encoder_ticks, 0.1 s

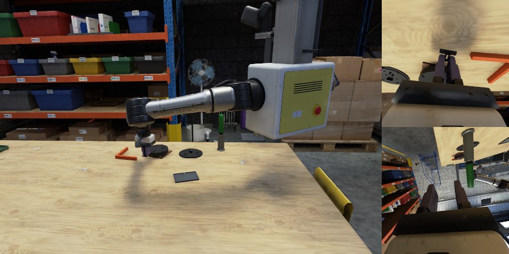R joints 88 66 -120 126 -134 1 -157, 433 -170 166, 38 82 -43, -91 42 0, 38. L joints 74 70 -98 91 86 -63 -25, 485 485 57, 5 -5 -100, 73 69 0, 8. Torso joints 307. Base. Camera -702 802 583, 85 -42 -31, -45 -89 -3
3053,2796,683,3486,528,2056,261,38,2893,2849,932,3082,3023,1327,1760,8,307,0,0,2048

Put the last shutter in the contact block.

3054,2796,683,3486,528,2056,261,38,2920,2818,911,3059,3043,1308,1558,6,307,0,0,2048
